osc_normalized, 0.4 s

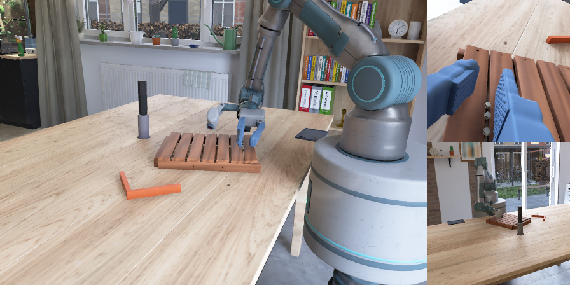R 393 -54 64, -21 90 -38, 97 23 0, 22. Base. Camera 66 942 405, 37 -87 -32, -92 -40 3

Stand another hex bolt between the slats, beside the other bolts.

[-0.004, -0.010, 0.038, 0.002, 0.002, -0.007, 0.51, 0.000, 0.000, 0.000]
